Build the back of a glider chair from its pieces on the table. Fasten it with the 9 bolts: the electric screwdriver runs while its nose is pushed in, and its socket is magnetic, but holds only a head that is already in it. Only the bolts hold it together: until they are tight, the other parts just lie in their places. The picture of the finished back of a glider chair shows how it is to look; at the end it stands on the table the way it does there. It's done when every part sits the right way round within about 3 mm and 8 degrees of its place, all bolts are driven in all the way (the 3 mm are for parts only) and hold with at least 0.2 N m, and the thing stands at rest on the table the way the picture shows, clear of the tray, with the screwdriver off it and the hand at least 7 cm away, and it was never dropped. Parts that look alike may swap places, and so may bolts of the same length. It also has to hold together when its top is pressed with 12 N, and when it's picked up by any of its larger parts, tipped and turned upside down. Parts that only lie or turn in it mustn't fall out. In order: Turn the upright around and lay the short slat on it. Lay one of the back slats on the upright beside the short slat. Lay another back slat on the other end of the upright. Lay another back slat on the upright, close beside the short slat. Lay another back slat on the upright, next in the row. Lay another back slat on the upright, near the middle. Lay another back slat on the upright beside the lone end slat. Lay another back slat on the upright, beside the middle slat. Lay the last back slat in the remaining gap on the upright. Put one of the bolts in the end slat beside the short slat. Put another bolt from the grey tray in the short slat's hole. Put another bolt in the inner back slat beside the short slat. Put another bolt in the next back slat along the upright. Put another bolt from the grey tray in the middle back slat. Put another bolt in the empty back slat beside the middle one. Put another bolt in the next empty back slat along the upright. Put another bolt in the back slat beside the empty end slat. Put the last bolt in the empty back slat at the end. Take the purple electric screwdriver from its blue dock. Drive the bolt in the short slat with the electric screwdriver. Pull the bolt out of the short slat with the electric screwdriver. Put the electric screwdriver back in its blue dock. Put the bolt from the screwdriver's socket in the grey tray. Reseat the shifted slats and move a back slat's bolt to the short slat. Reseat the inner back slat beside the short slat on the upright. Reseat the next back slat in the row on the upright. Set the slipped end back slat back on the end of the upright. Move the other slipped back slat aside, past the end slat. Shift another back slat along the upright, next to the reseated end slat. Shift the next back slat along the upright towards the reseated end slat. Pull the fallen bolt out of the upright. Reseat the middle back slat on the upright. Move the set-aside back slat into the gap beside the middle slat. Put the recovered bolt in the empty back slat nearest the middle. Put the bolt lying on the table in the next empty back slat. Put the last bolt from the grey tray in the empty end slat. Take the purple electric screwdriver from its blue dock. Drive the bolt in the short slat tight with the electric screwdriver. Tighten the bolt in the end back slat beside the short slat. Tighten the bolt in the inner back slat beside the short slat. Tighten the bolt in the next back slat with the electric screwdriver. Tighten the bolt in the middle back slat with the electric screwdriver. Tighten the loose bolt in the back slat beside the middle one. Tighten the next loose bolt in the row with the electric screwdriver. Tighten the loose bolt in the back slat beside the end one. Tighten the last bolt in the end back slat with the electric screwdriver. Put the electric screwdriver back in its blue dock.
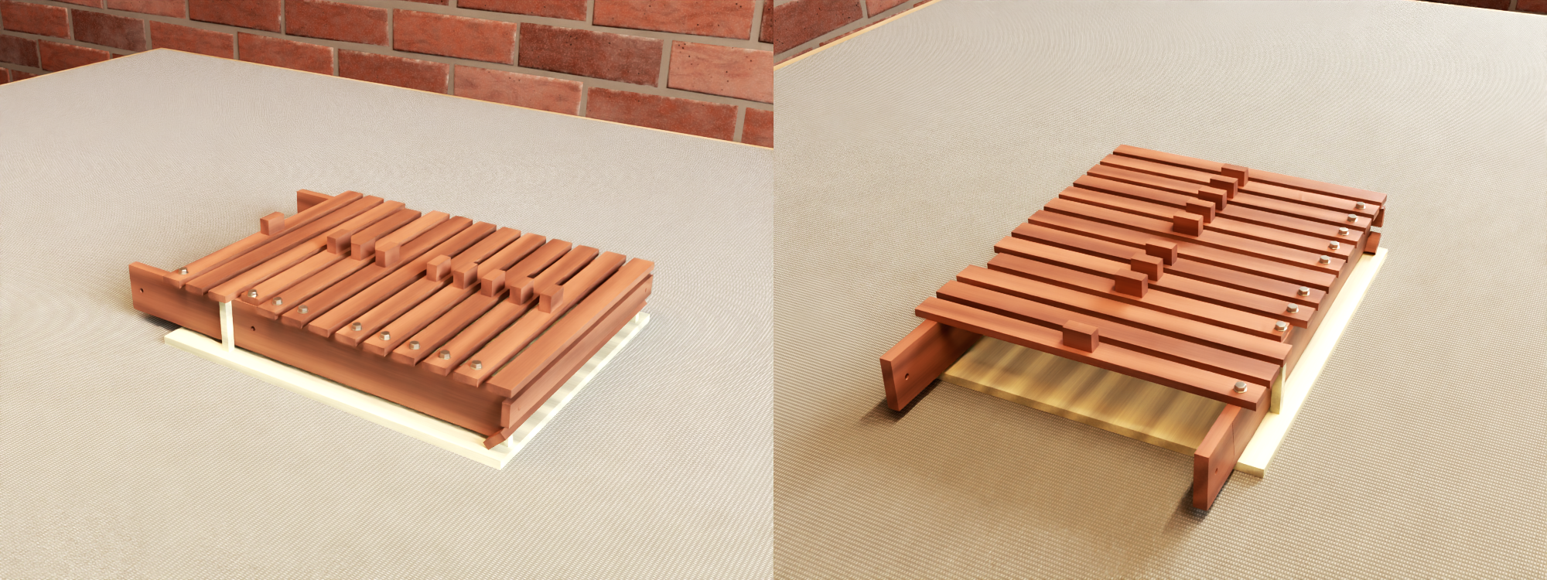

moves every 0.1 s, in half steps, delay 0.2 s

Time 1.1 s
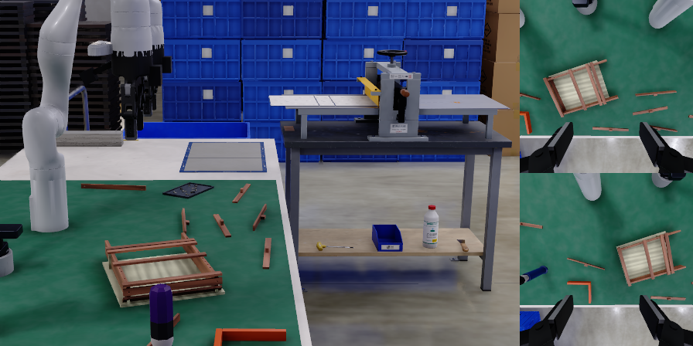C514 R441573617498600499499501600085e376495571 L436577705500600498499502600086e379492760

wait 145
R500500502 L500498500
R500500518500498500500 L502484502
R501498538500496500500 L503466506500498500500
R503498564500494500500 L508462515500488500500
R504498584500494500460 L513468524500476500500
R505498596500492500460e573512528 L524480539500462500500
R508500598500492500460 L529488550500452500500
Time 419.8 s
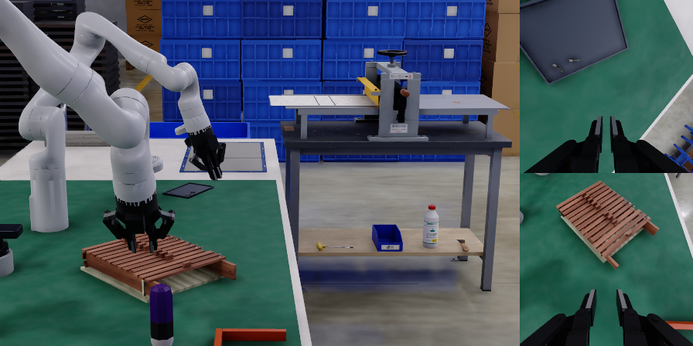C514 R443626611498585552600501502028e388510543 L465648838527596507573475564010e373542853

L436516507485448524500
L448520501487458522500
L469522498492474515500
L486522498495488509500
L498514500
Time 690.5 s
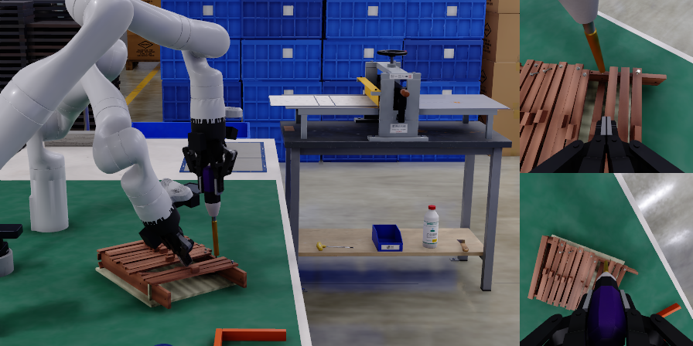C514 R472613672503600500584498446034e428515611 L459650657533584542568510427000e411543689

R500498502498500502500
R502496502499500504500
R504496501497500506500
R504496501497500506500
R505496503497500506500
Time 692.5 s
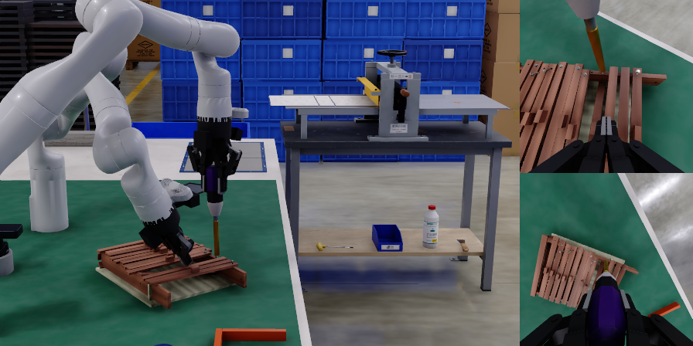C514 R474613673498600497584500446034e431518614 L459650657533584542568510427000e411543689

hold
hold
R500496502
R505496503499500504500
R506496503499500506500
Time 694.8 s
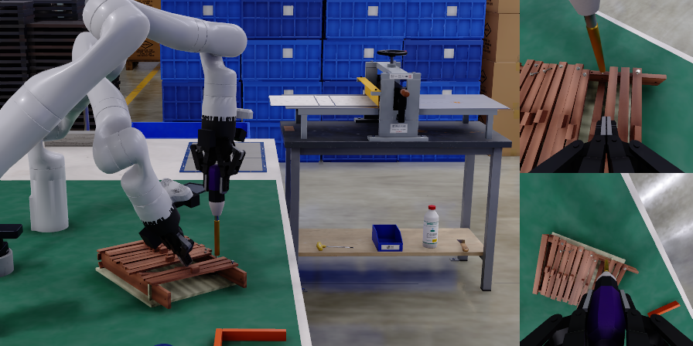C514 R475613674495600495584501446034e434521618 L459650657533584542568510427000e411543689

hold
hold
R506496503499500504500
R509496505499500506500
R509498505499500506500
R509498505499500506500
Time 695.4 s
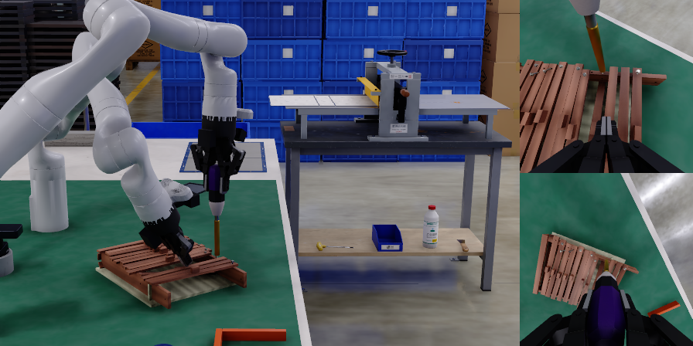C514 R475613674494600494584502446034e434522618 L459650657533584542568510427000e411543689

R509498505499500506500
R509498505499502506500
L498524502
hold
hold
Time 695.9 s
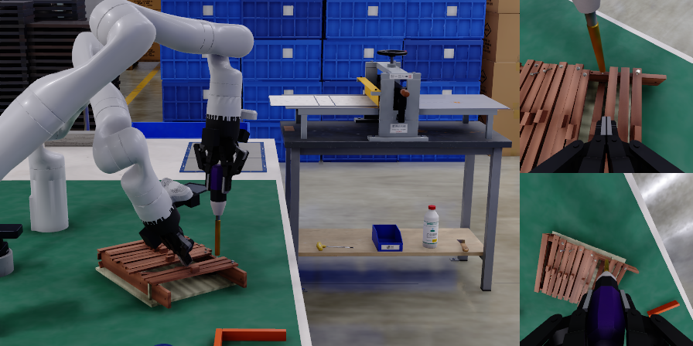C514 R476613675491599493584503446034e436525621 L459650657533584542568510427000e411543689

hold
hold
hold
R504498501502500502500
hold
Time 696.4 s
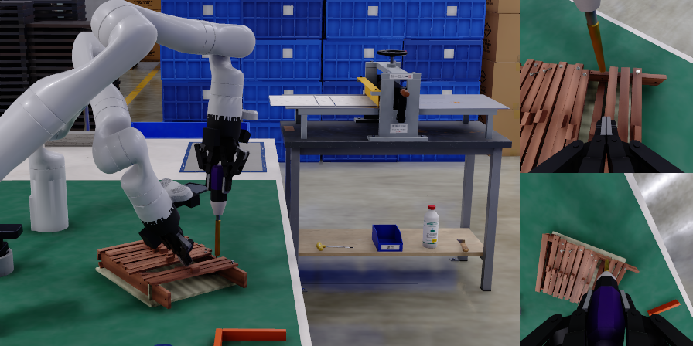C514 R477613675491599492584504446034e437526622 L459650657533584542568510427000e411543689

hold
hold
hold
hold
hold
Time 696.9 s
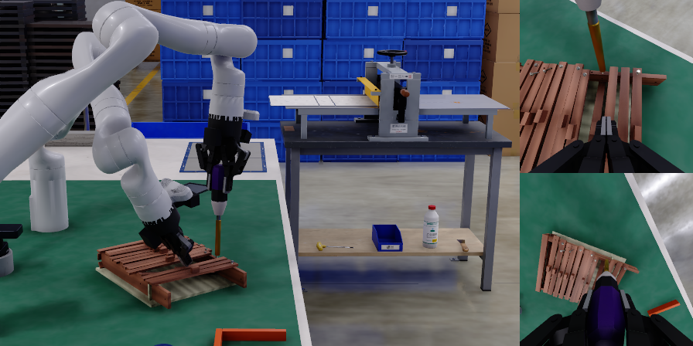C514 R477613675490599492584504446034e437526622 L459650657533584542568510427000e411543689

hold
hold
hold
hold
hold
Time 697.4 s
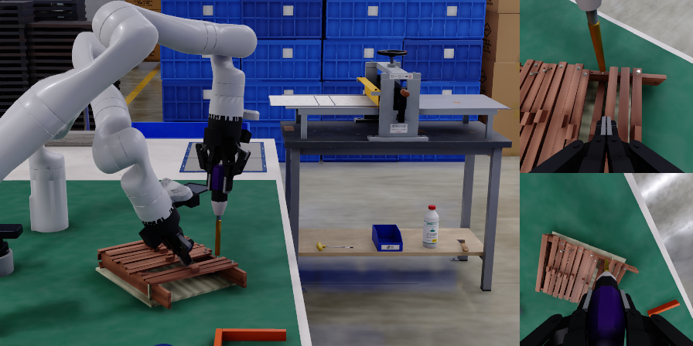C514 R477613675491599492584504446034e437526622 L459650657533584542568509427000e411543689

hold
hold
hold
hold
hold
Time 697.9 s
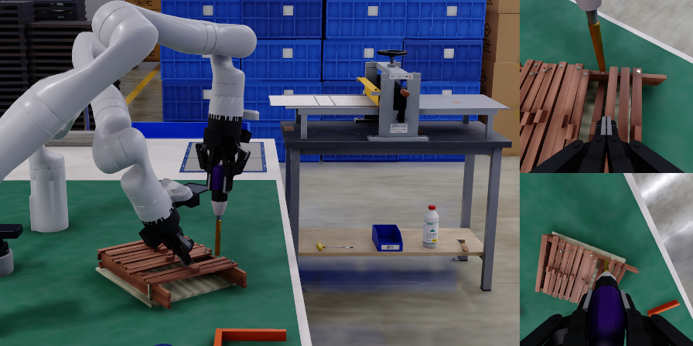C514 R477613675491599492584504446034e437526622 L459650657533584542568510427000e411543689

hold
hold
hold
hold
hold
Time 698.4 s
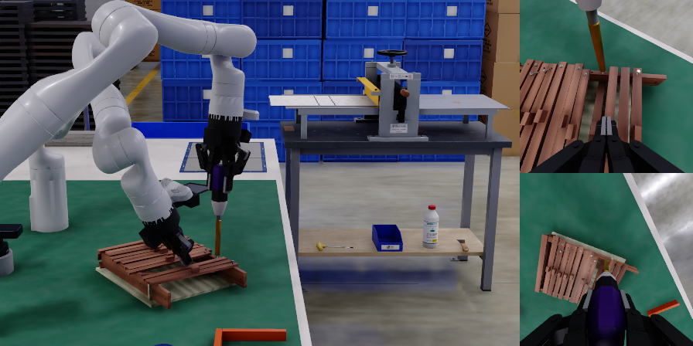C514 R477613675491599492584503446034e437526622 L459650657533584542568510427000e411543689

hold
hold
hold
hold
hold
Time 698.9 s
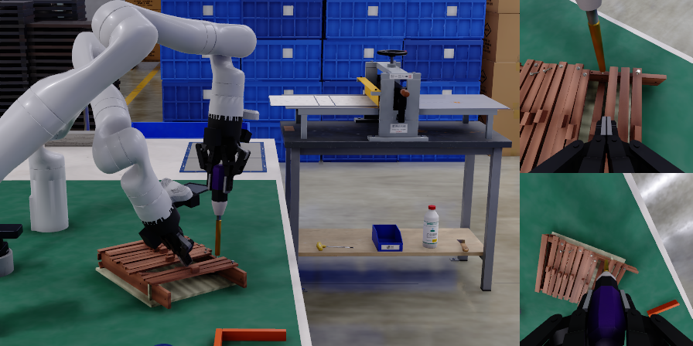C514 R477613675491599492584503446034e437526622 L459650657533584542568509427000e411543689

hold
hold
hold
hold
hold
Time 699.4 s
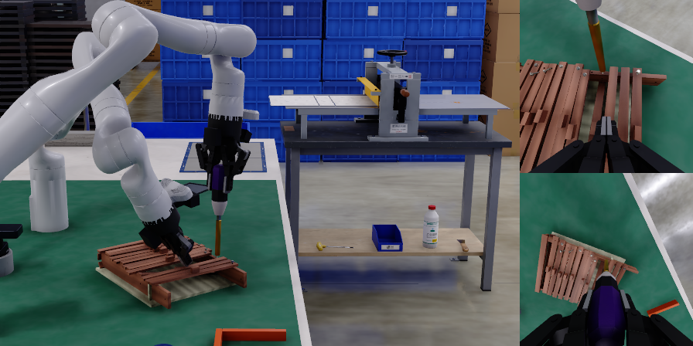C514 R477613675491599492584503446034e437526622 L459650657533584542568510427000e411543689

hold
hold
R500500500
hold
R500498500502500502500
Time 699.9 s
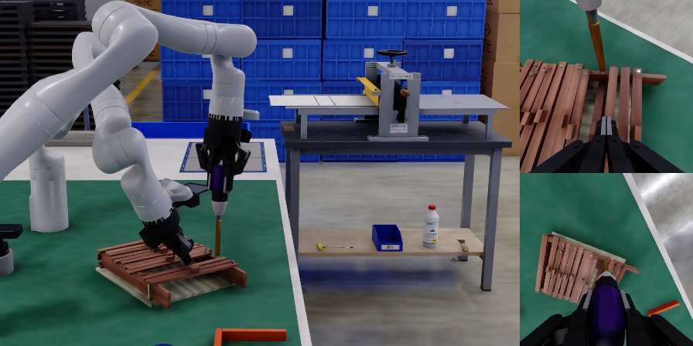C514 R477613675491599492584503446034e437526622 L459650657533584542568509427000e411543689

hold
hold
hold
hold
hold
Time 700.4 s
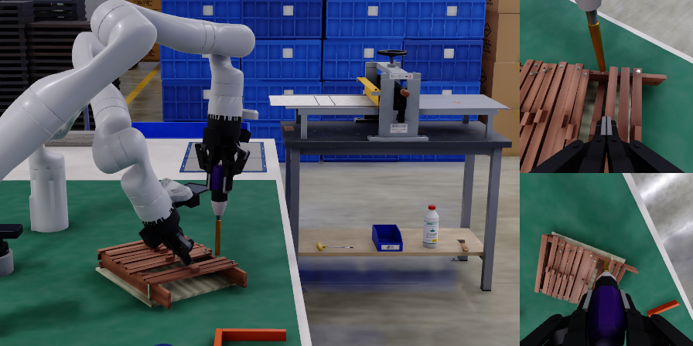C514 R477613675492599492584503446034e436525621 L459650657533584542568509427000e411543689

hold
R502498502501500504500
R505496503
R505496503499500506500
R505496503499500506500
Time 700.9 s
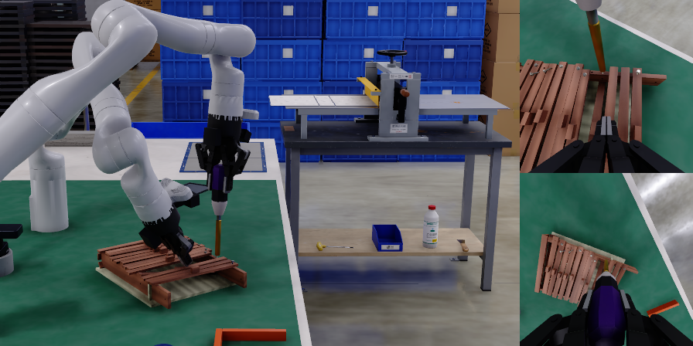C514 R477613675491599492584503446034e436526622 L459650657533584542568509427000e411543689

R506496503499500506500
R506496503499500506500
hold
hold
R502496500
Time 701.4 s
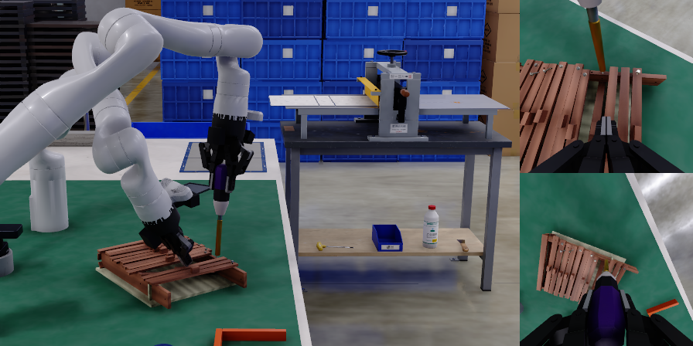C514 R478613676488599490584505446034e439530626 L459650657533584542568510427000e411543689

hold
hold
hold
hold
hold
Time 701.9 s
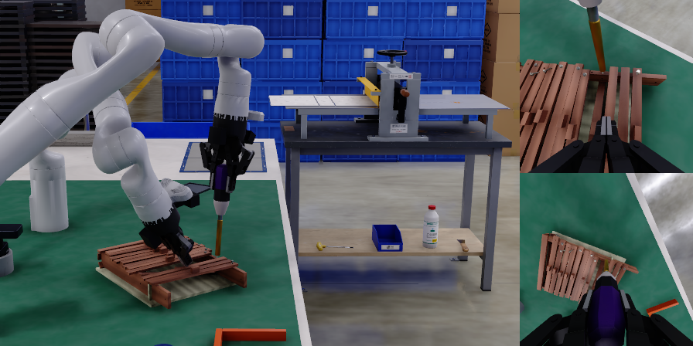C514 R478613676487599489584505446034e439530626 L459650657533584542568509427000e411543689

hold
hold
hold
hold
hold
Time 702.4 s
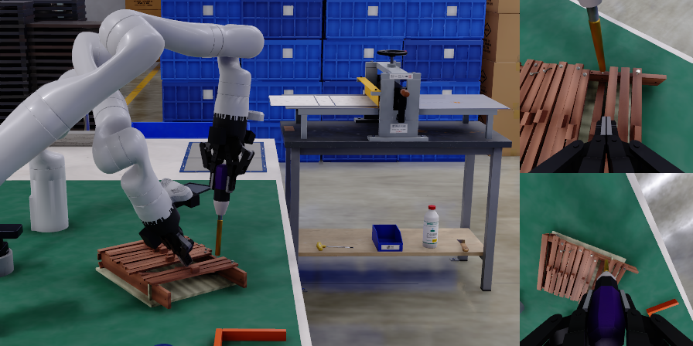C514 R478613676487599489584505446034e439530626 L459650657533584542568509427000e411543689

hold
hold
hold
hold
hold
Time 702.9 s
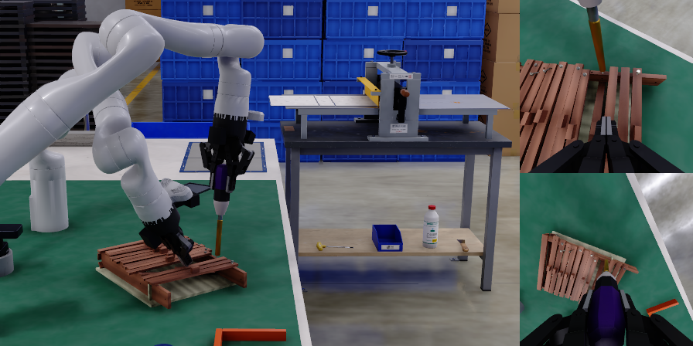C514 R479613676487599490584505446034e439530626 L459650657533584542568509427000e411543689

R502498500
R502496500
hold
R504496501501502504500
hold
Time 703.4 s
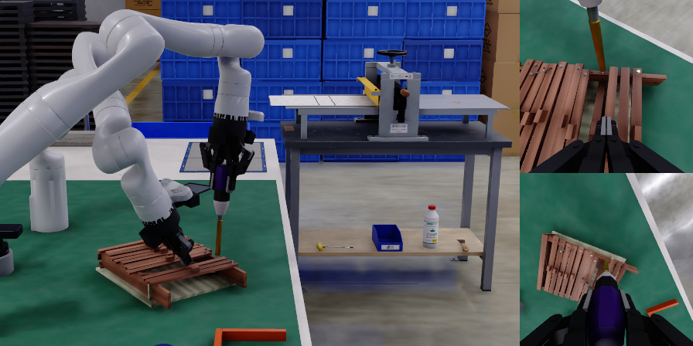C514 R479613676487599489584505446034e439530626 L459650657533584542568509427000e411543689

R506494501499500506500
R508496503
R508496503499500508500
R506496503499500506500
hold
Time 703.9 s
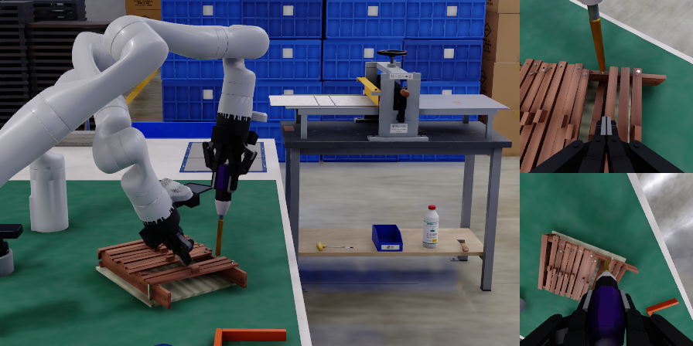C514 R480613677485598488584506446034e441533629 L459650657533584542568509427000e411543689

hold
hold
hold
R502496500
hold
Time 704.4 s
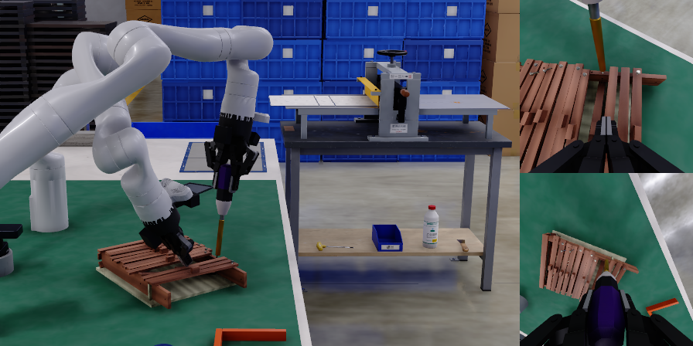C514 R480613677483598487584507446034e441535631 L459650657533584542568509427000e411543689

hold
hold
hold
hold
hold
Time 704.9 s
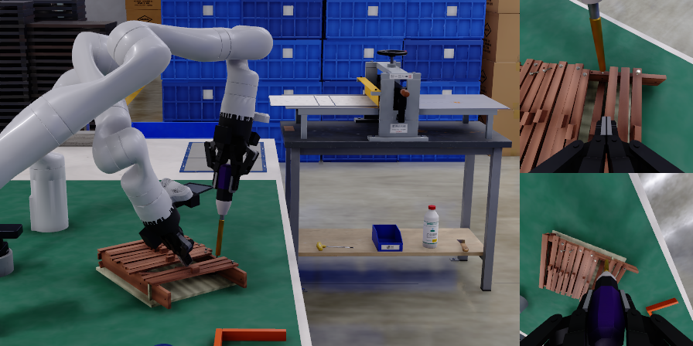C514 R480613677483598487584507446034e441535631 L459650657533584542568509427000e411543689

hold
hold
hold
hold
hold
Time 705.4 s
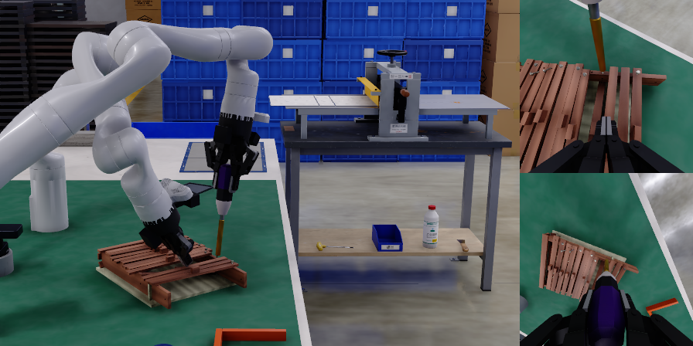C514 R480613677483598487584507446034e441535631 L459650657533584542568509427000e411543689

hold
Re501504508
Re494500513
Re490496517
R502496500e483492523
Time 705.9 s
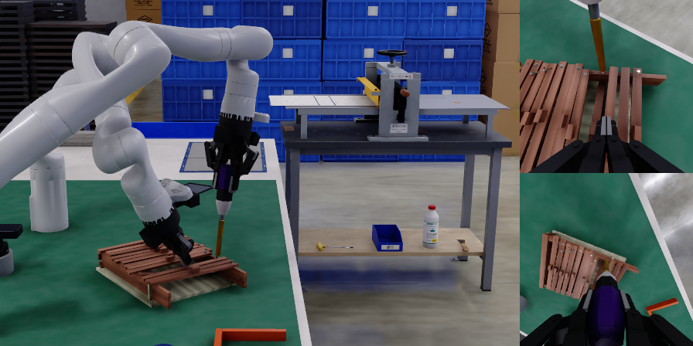C514 R480613677483598487584507446033e441535631 L459650657533584542568509427000e411543689

Re478488529
Re472482534
Re465480541
Re460478548
Re457476552
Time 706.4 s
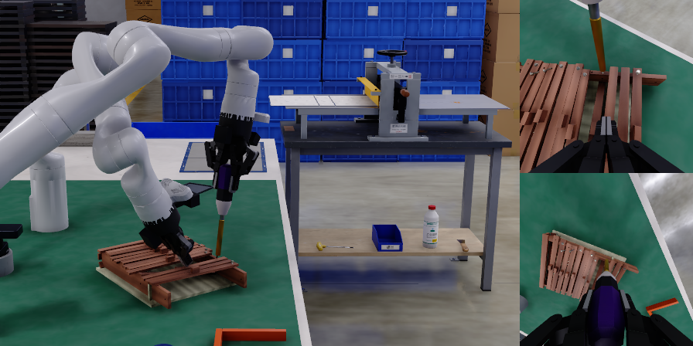C514 R480613677483598487584507446034e441535632 L459650657533584542568509427000e411543689

R504496501501500504500e460484558
R508496501499500506500
R508496503499500506500
R511498505497500506500
R509496505497500506500
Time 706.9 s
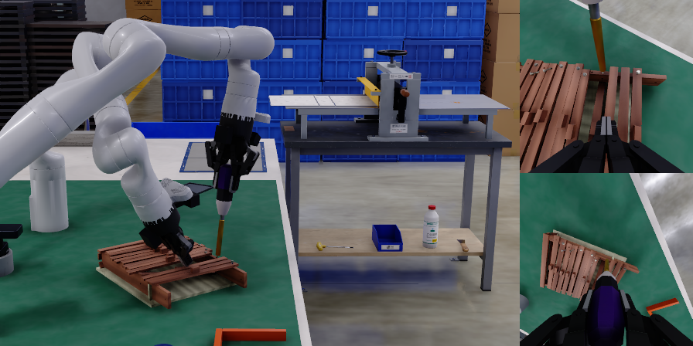C514 R481613677482597487584508446034e438534636 L459650657533584542568509427000e411543689

R505496505
hold
R502496502500500502500
hold
hold
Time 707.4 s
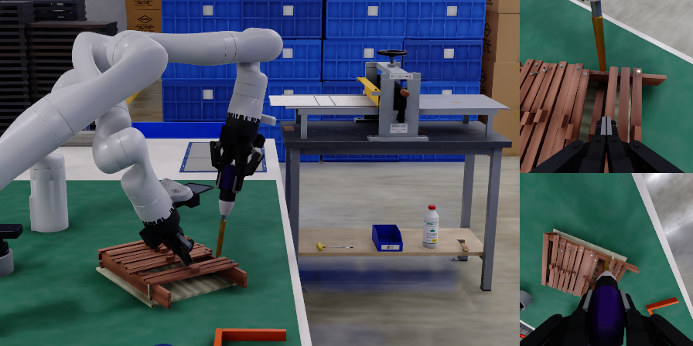C514 R482613678478596485583510445034e439539642 L459650657533584542568509427000e411543689

hold
hold
hold
hold
hold
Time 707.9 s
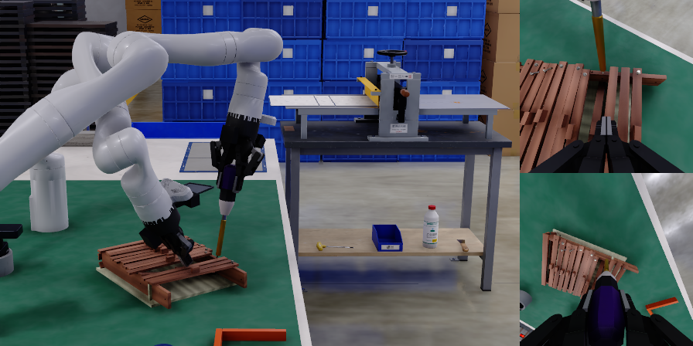C514 R482613678478596484583510445034e439540643 L459650657533584542568509427000e411543689

hold
hold
hold
hold
hold
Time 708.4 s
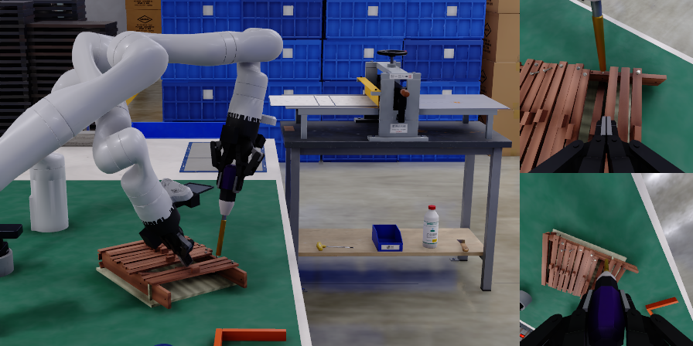C514 R482613678478596484583510445034e439540643 L459650657533584542568509427000e411543689

hold
hold
hold
hold
hold
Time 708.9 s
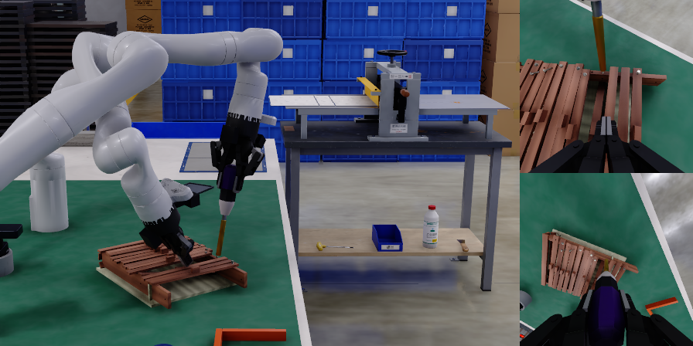C514 R482613678479596484583510445034e439540643 L459650657533584542568509427000e411543689

hold
hold
hold
hold
hold
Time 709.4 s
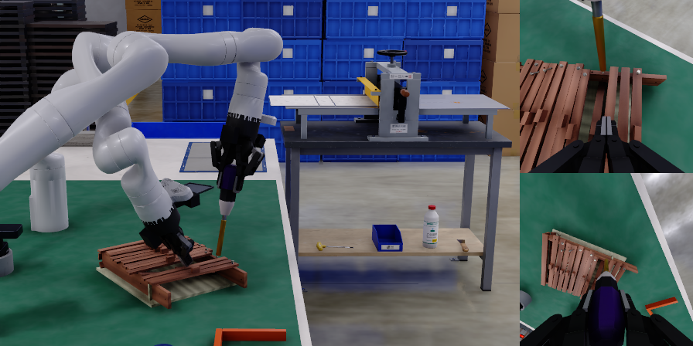C514 R482613678479596484583509445034e439540643 L459650657533584542568509427000e411543689

hold
hold
hold
hold
hold
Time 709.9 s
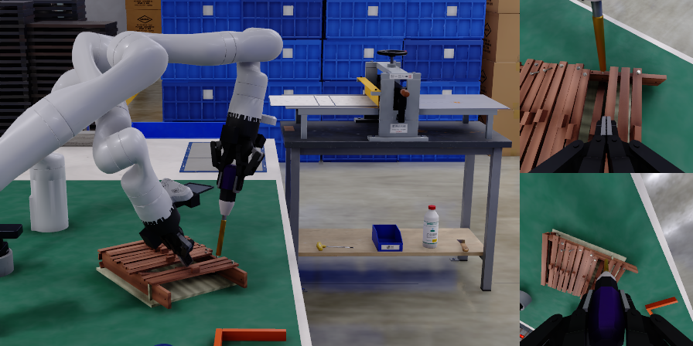C514 R483613678479596484583509445034e439540643 L459650657533584542568509427000e411543689

hold
hold
hold
hold
hold
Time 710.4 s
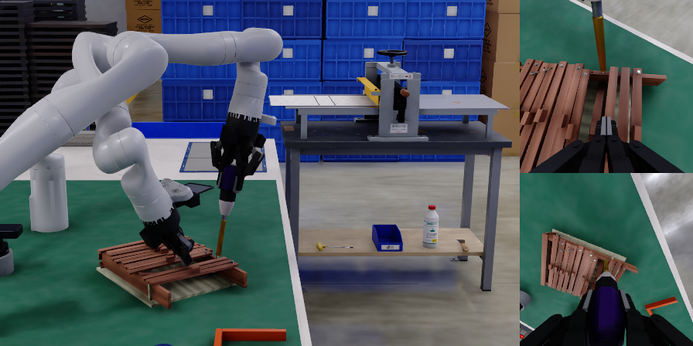C514 R483613678479596484583509445034e439540643 L459650657533584542568509427000e411543689

hold
hold
hold
hold
hold
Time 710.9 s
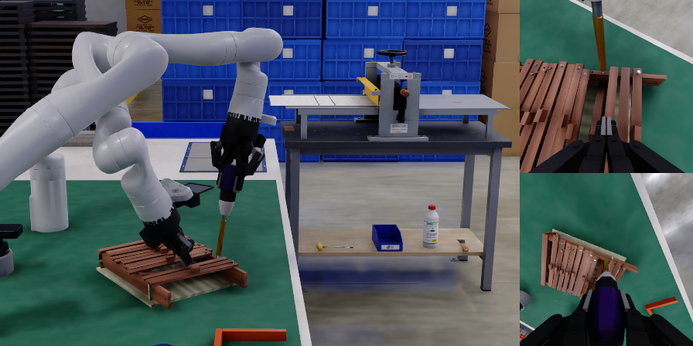C514 R483613678479596484583509445034e439540643 L459650657533584542568509427000e411543689

hold
hold
hold
hold
hold
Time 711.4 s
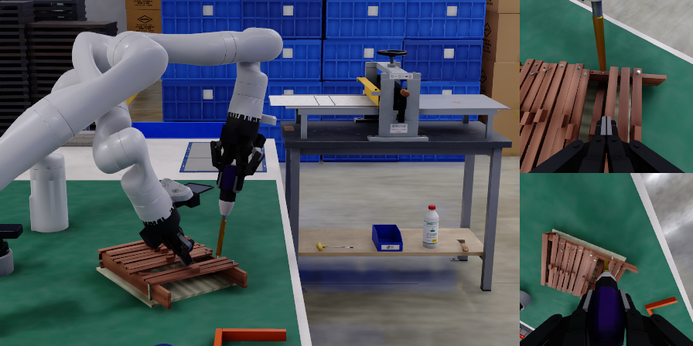C514 R483613678479596484583509445034e439540643 L459650657533584542568509427000e411543689

hold
hold
hold
hold
hold
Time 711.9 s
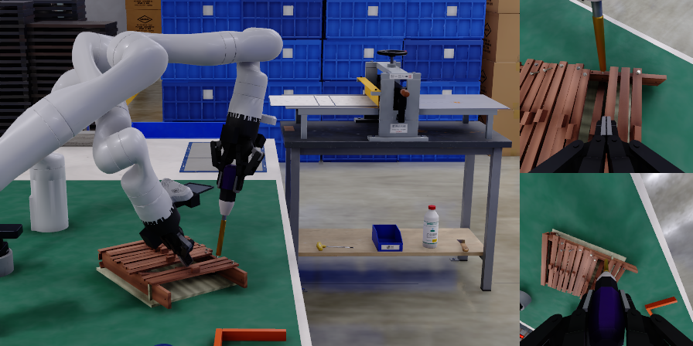C514 R483613678479596484583509445034e439540643 L459650657533584542568509427000e411543689

hold
hold
hold
hold
hold
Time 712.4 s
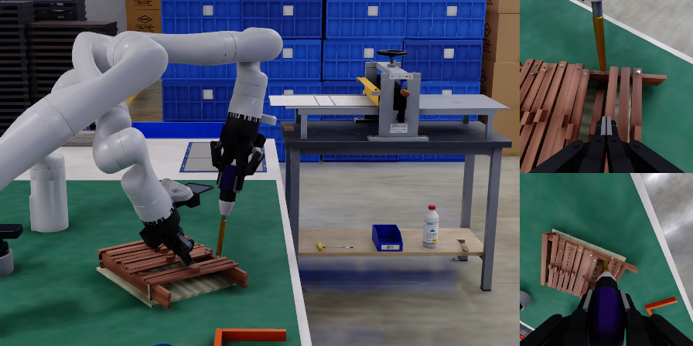C514 R483613678479596484583509445034e439540643 L459650657533584542568509427000e411543689

hold
hold
hold
hold
hold
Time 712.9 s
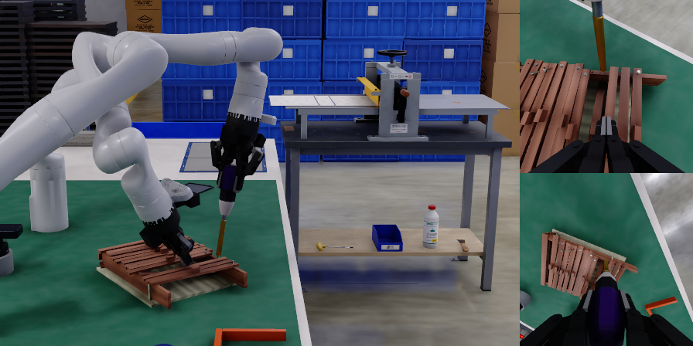C514 R483613678479596484583509445034e439540643 L459650657533584542568509427000e411543689

hold
hold
hold
hold
hold
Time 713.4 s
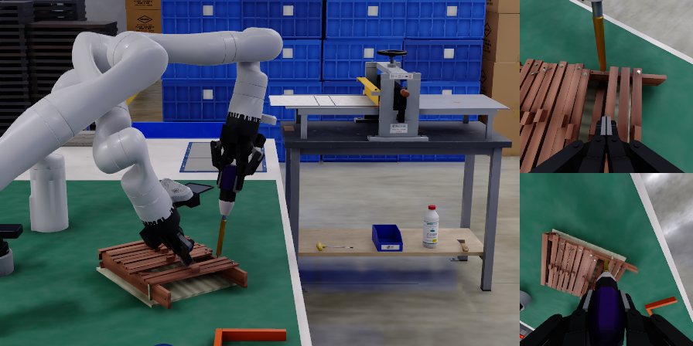C514 R483613678479596484583509445034e439540643 L459650657533584542568509427000e411543689

hold
hold
hold
hold
hold
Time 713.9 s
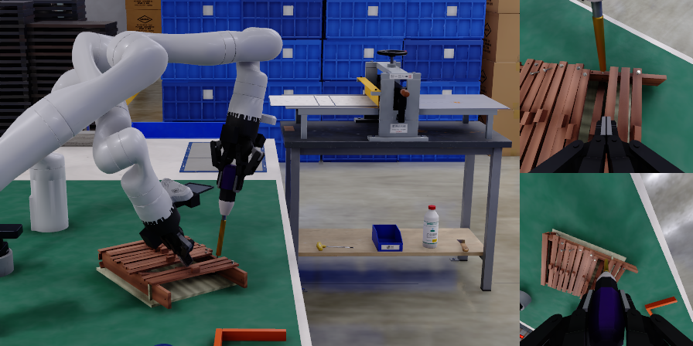C514 R483613678479596484583509446034e439540643 L459650657533584542568509427000e411543689

hold
R500500500
R500498500
hold
hold
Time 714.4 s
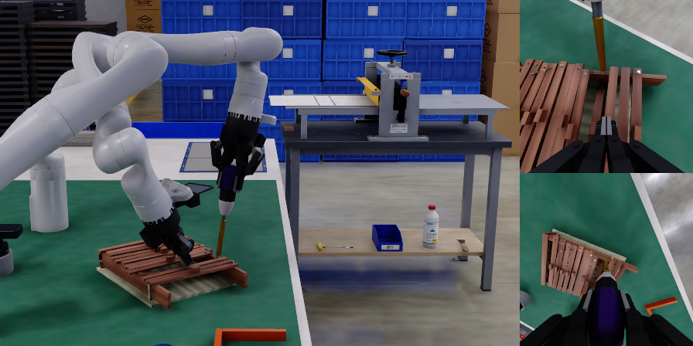C514 R483613678479596484583509446034e439540643 L459650657533584542568509427000e411543689

hold
hold
hold
hold
hold
